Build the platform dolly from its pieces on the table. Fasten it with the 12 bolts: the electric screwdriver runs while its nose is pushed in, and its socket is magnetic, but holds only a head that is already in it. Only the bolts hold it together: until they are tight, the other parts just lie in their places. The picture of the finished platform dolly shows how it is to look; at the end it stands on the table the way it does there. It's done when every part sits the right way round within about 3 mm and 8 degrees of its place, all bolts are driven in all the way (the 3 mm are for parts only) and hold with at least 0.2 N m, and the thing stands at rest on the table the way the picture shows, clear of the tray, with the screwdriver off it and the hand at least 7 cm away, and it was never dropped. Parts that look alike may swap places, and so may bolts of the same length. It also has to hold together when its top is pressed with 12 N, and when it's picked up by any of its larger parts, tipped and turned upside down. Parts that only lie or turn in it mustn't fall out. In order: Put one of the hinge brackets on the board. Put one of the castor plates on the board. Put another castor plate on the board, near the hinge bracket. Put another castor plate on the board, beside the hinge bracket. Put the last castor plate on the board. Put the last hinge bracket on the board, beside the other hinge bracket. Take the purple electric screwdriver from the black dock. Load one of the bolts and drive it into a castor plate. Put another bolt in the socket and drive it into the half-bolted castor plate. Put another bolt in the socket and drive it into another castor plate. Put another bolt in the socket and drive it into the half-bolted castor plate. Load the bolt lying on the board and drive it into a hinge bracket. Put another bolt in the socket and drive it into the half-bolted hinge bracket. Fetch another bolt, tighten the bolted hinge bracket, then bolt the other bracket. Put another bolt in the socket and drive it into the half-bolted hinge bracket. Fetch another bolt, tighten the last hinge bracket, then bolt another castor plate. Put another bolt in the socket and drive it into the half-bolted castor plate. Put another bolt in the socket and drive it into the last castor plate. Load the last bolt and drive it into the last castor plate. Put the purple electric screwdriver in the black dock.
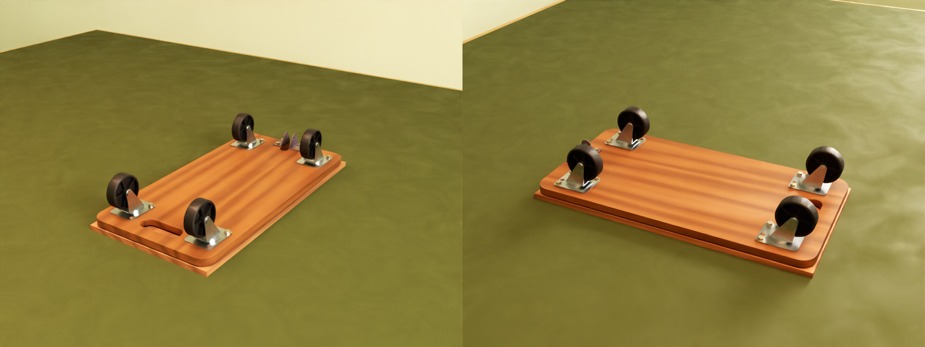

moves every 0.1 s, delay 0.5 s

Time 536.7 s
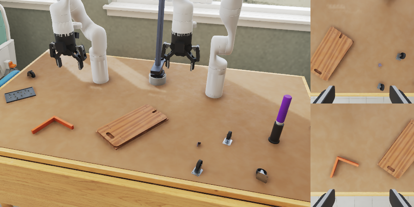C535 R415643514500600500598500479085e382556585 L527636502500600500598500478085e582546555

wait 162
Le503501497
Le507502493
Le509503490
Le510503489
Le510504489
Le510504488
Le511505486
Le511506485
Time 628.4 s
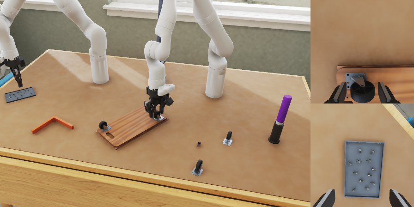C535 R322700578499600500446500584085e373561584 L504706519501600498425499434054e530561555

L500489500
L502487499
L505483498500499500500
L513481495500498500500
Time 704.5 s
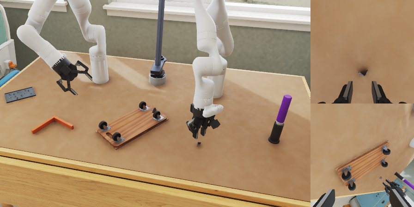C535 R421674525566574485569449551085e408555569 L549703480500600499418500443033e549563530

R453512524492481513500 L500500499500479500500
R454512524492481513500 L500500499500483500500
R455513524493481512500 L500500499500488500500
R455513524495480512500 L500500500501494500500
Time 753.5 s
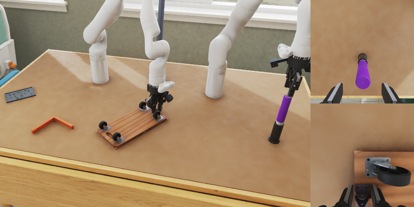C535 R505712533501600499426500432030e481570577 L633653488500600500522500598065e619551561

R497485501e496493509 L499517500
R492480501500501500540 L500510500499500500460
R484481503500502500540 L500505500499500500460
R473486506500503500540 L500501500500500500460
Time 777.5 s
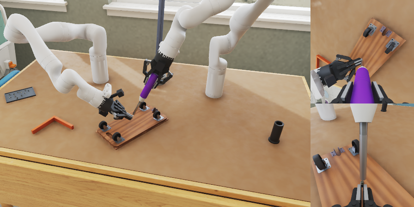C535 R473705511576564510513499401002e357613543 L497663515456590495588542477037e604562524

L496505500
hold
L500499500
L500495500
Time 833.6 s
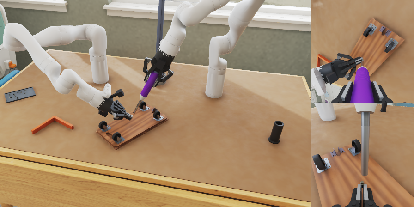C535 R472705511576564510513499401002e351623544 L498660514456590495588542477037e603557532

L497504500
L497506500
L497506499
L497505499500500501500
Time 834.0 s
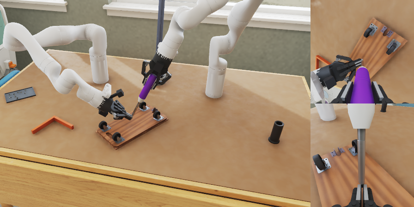C535 R472705511576564510513499401002e351623544 L496664515456590495588542477037e600557531

L497502500
L499498500
L501495501
hold
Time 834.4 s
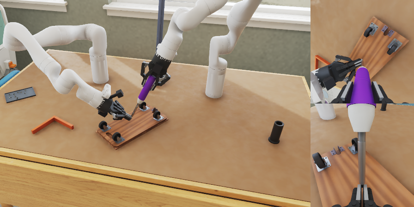C535 R472706511576564510513500401002e351623544 L495665515456590495588542477037e598557530

hold
hold
hold
hold
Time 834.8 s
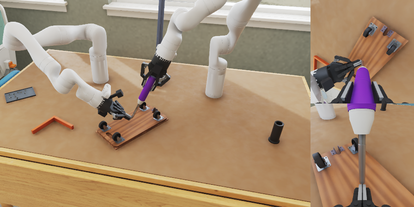C535 R472705511576564509513499401000e351622544 L495665515457590495589540477037e597557529

R502500500500500500514
R502500500500500500506 L499498499
hold
hold
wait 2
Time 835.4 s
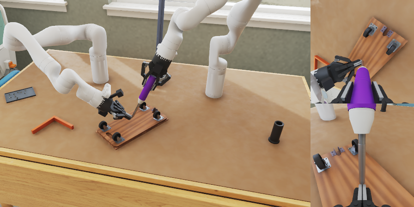C535 R472705511576564510513499401000e351623544 L496665515457590495588541477037e598557530

hold
L500498500
hold
L501497500
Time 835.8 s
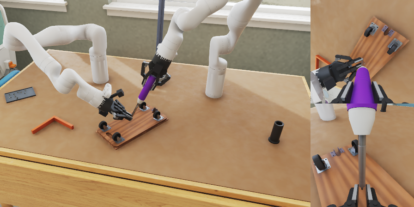C535 R473705511576564510513499401012e352623544 L495665515456590495588542477037e599557530

L502496500
L503493501
L503492501
L503494500
L502496500
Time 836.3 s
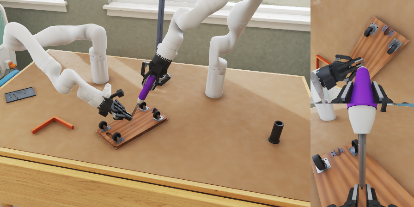C535 R473705511576564510513499401012e352623544 L495664515456590495588542477037e599557530

L501497500
hold
hold
hold
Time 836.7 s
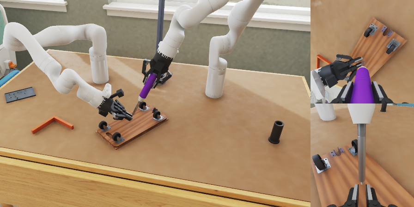C535 R473705511576564510513499401012e352623544 L497662515456590495588542477037e601557531

hold
hold
hold
hold
R499500500 L500499502500500499500
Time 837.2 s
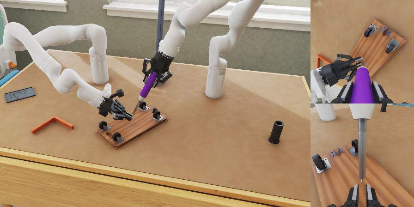C535 R473705511576564510513499401012e352623544 L497661515456590495588542477036e602557532

R497498500 L500497506500500497500
R493495500 L498495513500500494500
R486490500 L497492522501500489500
R478489503502502502497 L498490531502500485500
R471492508504504504500 L497488536502500483500
R467495513506505506500 L497489538502500483500
R460498517507507507500 L497492535502500484500
R455500520509509509500 L498498530501500485500
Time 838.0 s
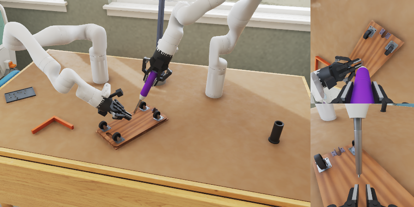C535 R471704511576564510513499401012e351622545 L497660518460592495590538477037e599555533

R451502523510511510500 L498508521501500490500
R452501524509511510500e492471536 L499517513501500494500
R451502524508511510500 L501521506
R452502524508511509500 L500520502
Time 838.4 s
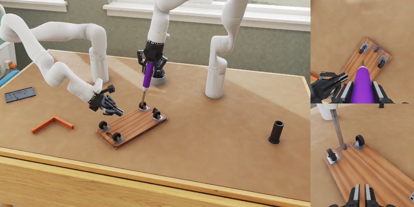C535 R460701514573568509508505400008e346615553 L495656532483598498596516478036e583552537

R452502524508512509500 L499514500
R452502525508512510500 L500510500
R452501524508512510500 L500504500
R452501524507512510500
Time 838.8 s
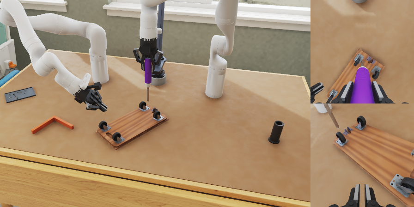C535 R440701524565576508491518402008e342602568 L495659542499600500598501479036e569554535

R451501524506513510500 L500499500
R451501524506513510500
R451501523506513509500
R452502523506513509500
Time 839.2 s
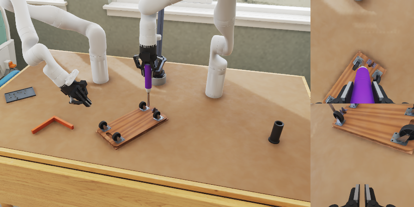C535 R417702535554584506468527409008e342587587 L494666542499600500598501479036e566556532

R452502523505513510500
R453501524504514510500
R453500524504514509500
R452500524503514509500
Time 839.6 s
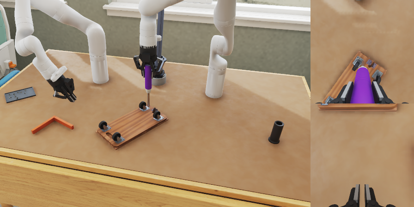C535 R398702544544590504450529418008e345579598 L495667542499600500598501479036e566556532

R451500523503514510500e510490518
R451500523503514510500
R452501523502514509500
R452501524501515509500
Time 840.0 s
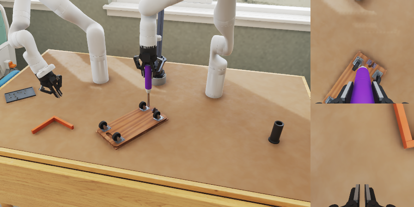C535 R378703555533594503431526432008e350572608 L495667542499600500598501479036e566556532

R452502524501515509500
R452501523501515509500
R456503521500513508500
R462507519500511508500
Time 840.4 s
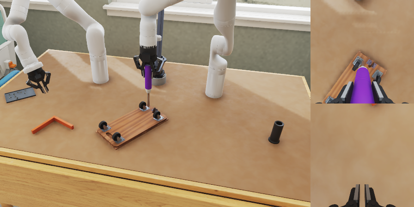C535 R357703565521598502416519449008e354567615 L495666542499600500598501479036e566556532

R473513513500508506500
R485517508500505503500
R494516504500502502500
R498512500
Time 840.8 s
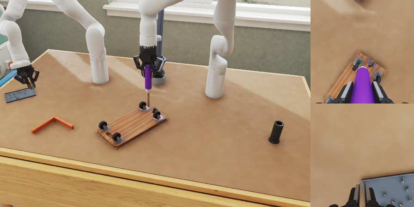C535 R337703575509600500405508470008e356566620 L495666542499600500598501479036e566556532

R500506499
R501503499500500500500
hold
R500500500
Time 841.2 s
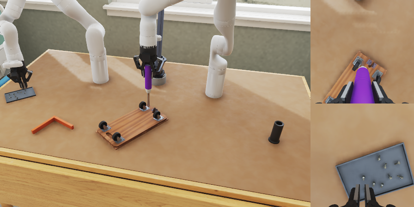C535 R325708581501600499402501482008e354567621 L495666542499600500598501479036e566556532

hold
hold
hold
hold
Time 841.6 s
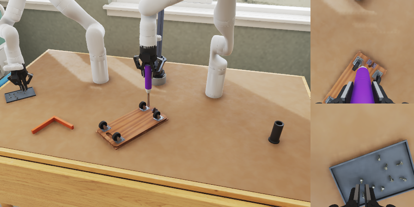C535 R324712581500600499402500483008e352569620 L495666542499600500598501479036e566556532

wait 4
R500501500 L500500500
R500503500 L500501500
R501505501 L500502500
R501507501 L499502500
R501507501 L499501500
R500506500
L500500499
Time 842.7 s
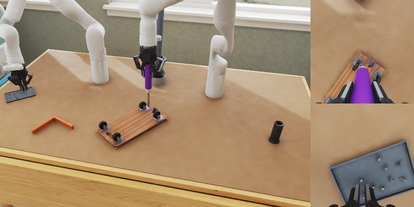C535 R324712581500600499402500483008e352569620 L495667542499600500598501479036e566556532

R500501499 L501500500
hold
L500499501
L499499501
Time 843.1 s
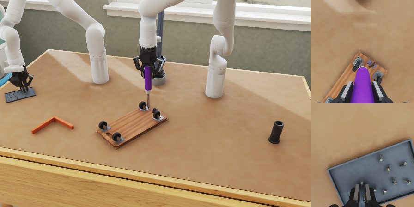C535 R325714582500600499401500483008e351570619 L494668542499600500598501479036e566557532

L498499500
L499500499
hold
L501500500
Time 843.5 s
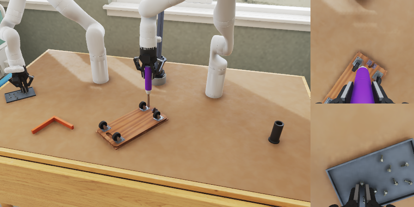C535 R325715582500600500401500483008e351571619 L495668542499600500598501479036e566557532

L501501500
hold
hold
hold
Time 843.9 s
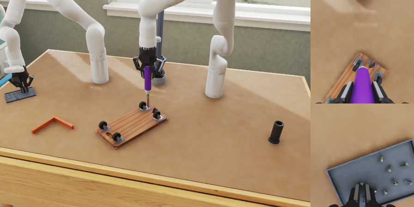C535 R324715582500600500401500483008e351571619 L494668542499600500598501479036e565557531

hold
hold
hold
hold
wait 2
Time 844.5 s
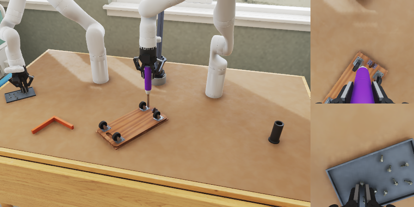C535 R324715582500600500401500483008e351571619 L494668542499600500598501479036e566557532

hold
R500501500500500500495
L501499500
L501496500
R500501500500500500494
hold
L500500500
L500501500
hold
L501500500
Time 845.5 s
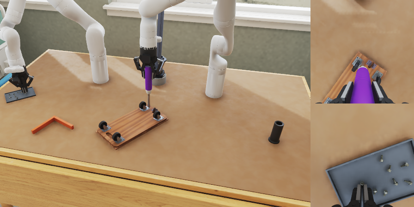C535 R324715582500600499401500483002e351571619 L495668542499600500598501479036e566557532

hold
L500499501
L498499501
hold
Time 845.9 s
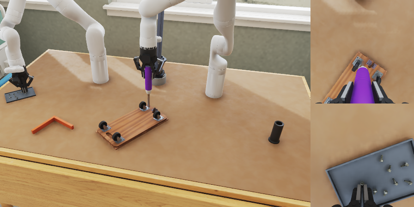C535 R324715582500600499401500483002e351571619 L495668542499600500598501479036e566556532

L499500499
L500500498
L500500499
L501501500
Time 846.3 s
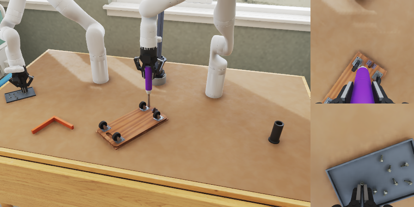C535 R324715582500600499401500483002e351571619 L495668542499600500598501479036e566556532

hold
L500500500
L500500500
hold
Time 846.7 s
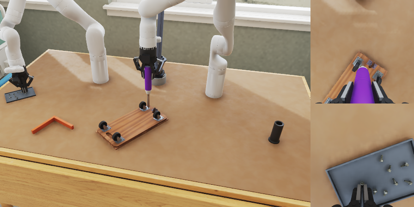C535 R324715582500600499401500483002e351571619 L494668542499600500598501479036e566557531

hold
hold
hold
hold
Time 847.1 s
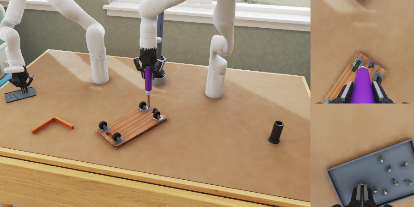C535 R324715582500600499401500483002e351571619 L495669542499600500598501479036e566557531

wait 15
R500500500
R500497500
R501490499
R503480498500499500500
R509476496500497498500
R519478492500494496500e511491508
R529483486500491494500
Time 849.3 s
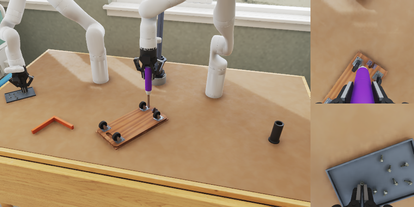C535 R325715582500600500401500483002e351571619 L495669542499600500598501479036e565557531

R539490482501488493500
R546495479501486492500
R549498478500486491500
R547497478499486491500
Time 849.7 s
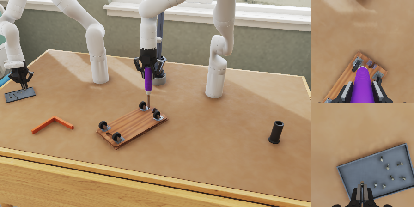C535 R327707580501600499402501480002e355567621 L495669542499600500598501479036e565557531

R548498478498486490500e491507493 L500500500
R548497477498486491500 L500501500
R549497477498486491500 L499503500
R548497477497486491500 L499504500
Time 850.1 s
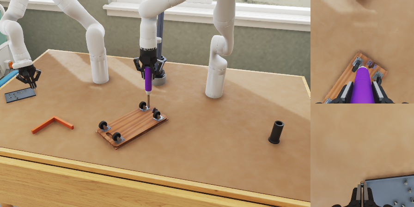C535 R344703572511599501408511463002e358565619 L495669542499600500598501479036e565557531

R548498478497486490500 L500506500
R547498478496486490500e485515484
R548498478496486491500 L500505500
R548497478495487491500
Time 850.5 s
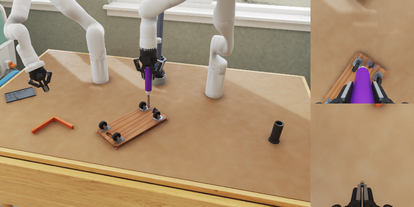C535 R365701563523597503420521444002e356566615 L495669542499600500598501479036e565557531

R548498478495487491500
R547498478495487490500
R547498477494487490500
R547497476494488490500 L500504500
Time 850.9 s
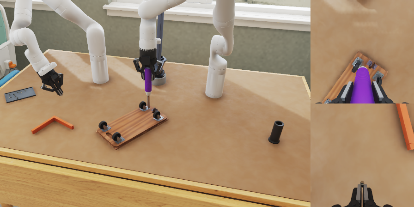C535 R385700553535593504436527428002e351571607 L494670542500600500598500479036e564557531

R548497476493488490500e490525470
R548497478493488491500 L500505500
R547498478493489491500
R547497477492489490500
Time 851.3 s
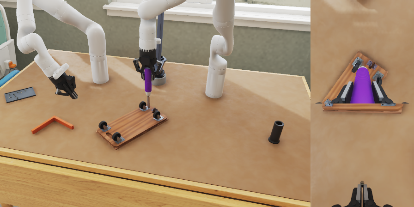C535 R405699544546588506456529415002e347577597 L494670542500600500598500479036e564557531

R547497478492489490500
R548496479492489490500
R548496478491489490500
R547497478491490490500
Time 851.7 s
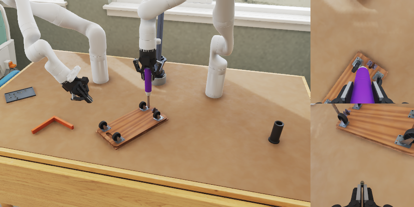C535 R426698534557582507476525406002e344587583 L494671542500600500598500479036e564557531

R546498477491491491500 L501505500
R543500479492492492500
R537505483493493493500
R529512487495496495500
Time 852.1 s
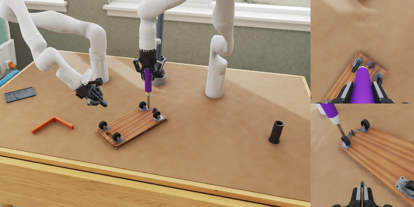C535 R446697524567574509495516401002e344598568 L494671542500600500598500479036e564557531

R521520492497498497500 L500505500
R515523496
R510522497
R507518498
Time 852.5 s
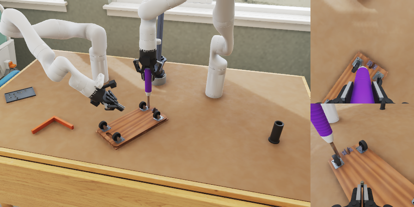C535 R465696515574566510510504401002e348611553 L494671542500600500598500479036e564557531

R504514499
R501511499
R500509500
R500506501
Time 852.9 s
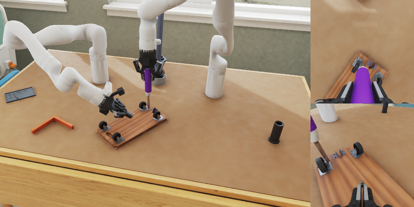C535 R474704512576564510514500401002e352621544 L494671542500600500598500479036e564558530

R500503500
R500504500
hold
hold
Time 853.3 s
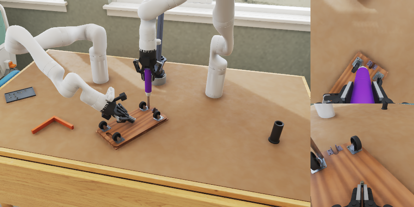C535 R475710512576564510513499401002e354625541 L494671542500600500598500479036e564558530

hold
hold
hold
hold
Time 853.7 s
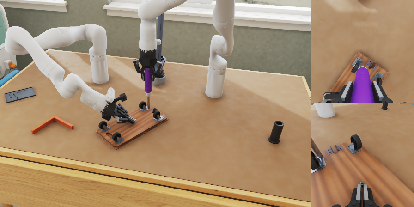C535 R475711512576564510513499401002e354626541 L494671542500600500598500479036e564558531

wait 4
L500503500
L500502500
L500500500
L500497501
L500493500
L500489500
R500503500 L500480500
R500500500 L501474499
R498495500 L501472493500500503500
